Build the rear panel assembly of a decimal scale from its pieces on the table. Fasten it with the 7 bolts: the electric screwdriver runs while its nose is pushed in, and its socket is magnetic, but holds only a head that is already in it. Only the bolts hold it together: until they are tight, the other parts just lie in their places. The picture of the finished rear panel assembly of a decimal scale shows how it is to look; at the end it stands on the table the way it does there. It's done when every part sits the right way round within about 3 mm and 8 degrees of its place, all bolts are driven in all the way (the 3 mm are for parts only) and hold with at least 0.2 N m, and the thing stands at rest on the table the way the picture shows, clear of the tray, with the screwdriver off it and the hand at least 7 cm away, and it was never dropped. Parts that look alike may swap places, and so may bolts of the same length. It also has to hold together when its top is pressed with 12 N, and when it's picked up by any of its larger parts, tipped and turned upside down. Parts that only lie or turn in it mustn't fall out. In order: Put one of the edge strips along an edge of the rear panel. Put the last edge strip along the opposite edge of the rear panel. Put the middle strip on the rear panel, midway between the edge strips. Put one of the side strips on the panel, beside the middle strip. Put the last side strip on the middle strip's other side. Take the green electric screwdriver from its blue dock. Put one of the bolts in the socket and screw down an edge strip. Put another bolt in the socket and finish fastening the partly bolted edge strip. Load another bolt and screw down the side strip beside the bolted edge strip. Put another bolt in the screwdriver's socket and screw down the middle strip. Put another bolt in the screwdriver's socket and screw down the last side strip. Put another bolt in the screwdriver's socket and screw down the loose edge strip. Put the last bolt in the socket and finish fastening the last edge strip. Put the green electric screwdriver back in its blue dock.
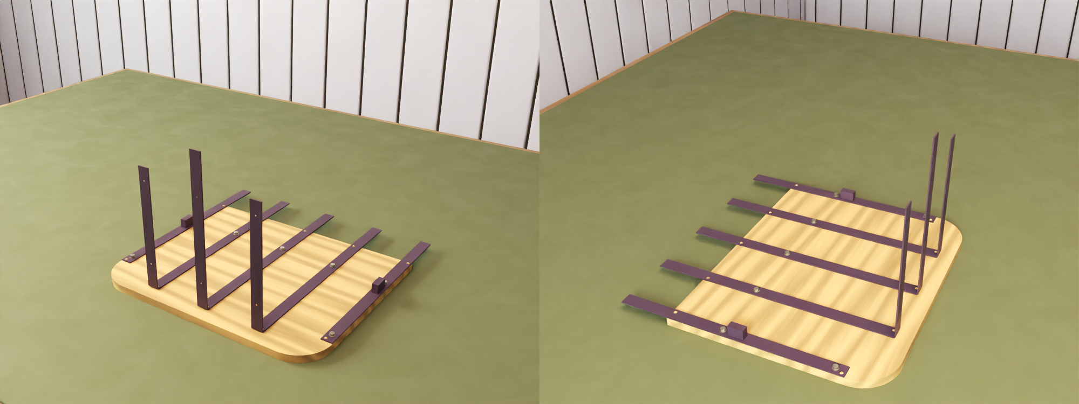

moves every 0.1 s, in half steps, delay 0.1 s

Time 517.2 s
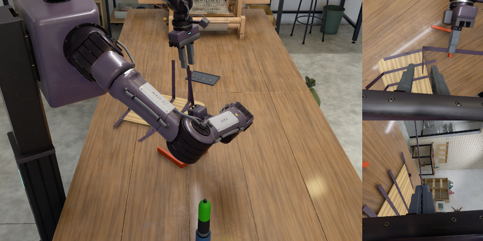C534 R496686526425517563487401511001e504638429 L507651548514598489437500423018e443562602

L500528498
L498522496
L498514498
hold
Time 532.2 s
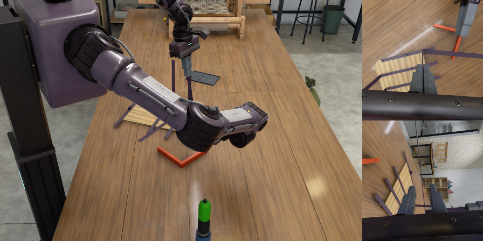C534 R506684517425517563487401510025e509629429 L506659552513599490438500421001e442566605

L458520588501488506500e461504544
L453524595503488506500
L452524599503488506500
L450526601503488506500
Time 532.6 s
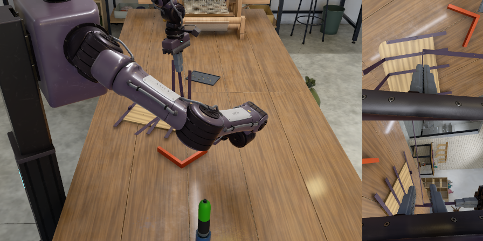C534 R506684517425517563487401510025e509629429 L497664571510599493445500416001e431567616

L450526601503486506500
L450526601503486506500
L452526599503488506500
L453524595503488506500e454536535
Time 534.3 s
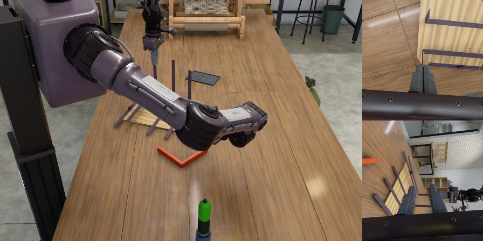C534 R506684517425517563487401511025e509629429 L474683621500600500465500406001e407582632

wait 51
L502508498
L509520495
L511528495e524526501
L509528495e518534504
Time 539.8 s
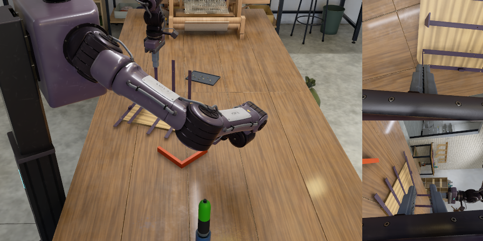C534 R506684517425517563487401511025e509629429 L476687620500600500465500406001e410584632

L502524498
L498516500
L496508500
hold
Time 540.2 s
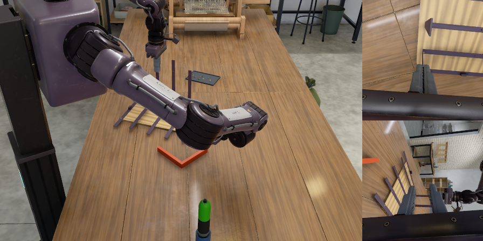C534 R506684517425517563487401511025e509628430 L476691620500600500465500406001e411588632

L498500498
hold
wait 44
L498502500
L498510500
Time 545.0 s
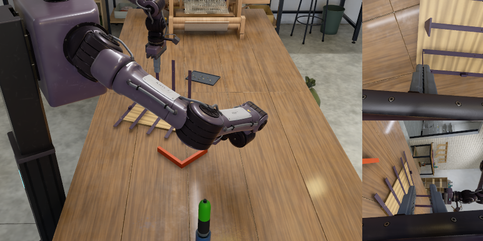C534 R506684517425517563487401511025e510628430 L476691620500600500465500406001e412588632

L498510500
L498504500
hold
hold
hold
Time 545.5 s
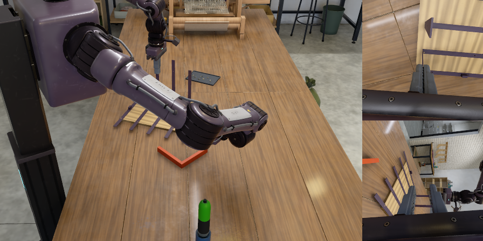C534 R506684517425517563487401511025e510628430 L476693620500600500465500406001e412588632

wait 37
L496502498500500500515
hold
hold
hold
L498498500
hold
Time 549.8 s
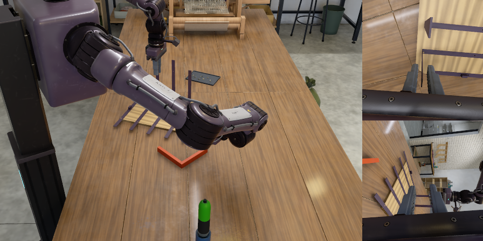C534 R506684517425517563487401511025e510628430 L476693620500600500465500406016e412589632

L498498500
hold
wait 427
R500498498498500498504 L498496500
R513492493493498487500e512474499 L498486500
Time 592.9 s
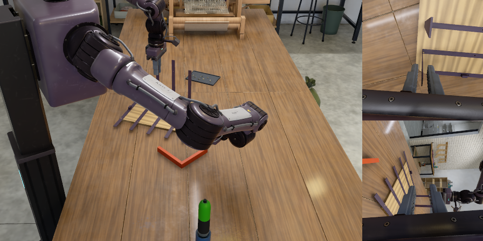C534 R506684517425517563487401511025e510628429 L476693620500600500465500406016e412588632

R530482487487494474509 L498474500
R546476481480490463500e526434505 L498464500
R557474476477486457506e529418511 L498458500
R567468474474486449500e526410515 L498452500
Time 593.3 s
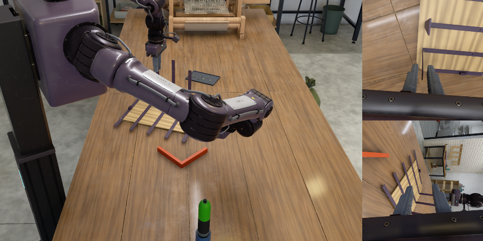C534 R514680514427540556465408520039e514614429 L476687620500600500465500406016e410586632

R574462472470484444506e522410521 L498448500e494482497
R578458471468484444500e519408528 L498448498
R578460471468484444505e511410529 L496452500
R575458475472484446500e506408535 L498452500
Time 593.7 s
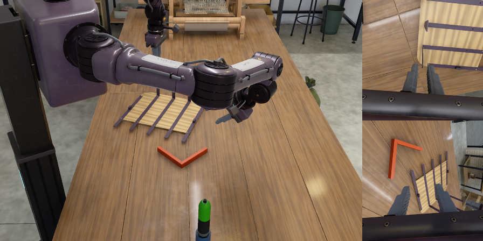C534 R531672508446577535430436532051e517594433 L476676620500600500465500406016e407581632

R573462474472486450504e500418534 L494458499
R567464476475486453500 L498460500
R559468477477488459504 L496466500
R550470482480490465500 L498468498
